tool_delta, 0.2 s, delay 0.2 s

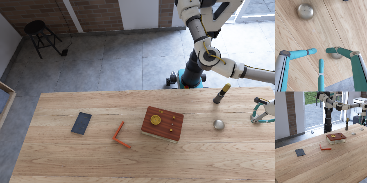R 589 917 312, 0 100 0, 86 0 51, 29, tips 0 -21 199, 19 11 199, -18 10 199. Base. Camera 1808, -8 86 50, 100 9 0

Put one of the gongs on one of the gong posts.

R497504501501500500500t500500500i500500500m500500500 B495557500
